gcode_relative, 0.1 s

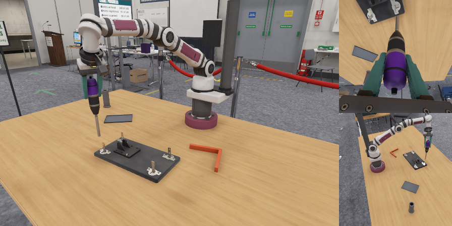R 507 -163 1010, -13 -39 -91, 95 -31 0, 36. Camera 907 504 1232, -73 -57 -38, -62 79 0

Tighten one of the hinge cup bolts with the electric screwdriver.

G91 G1 X2.4 Y3.1 Z-5.2 A-0.1 B-0.2 C-0.2 S26.1
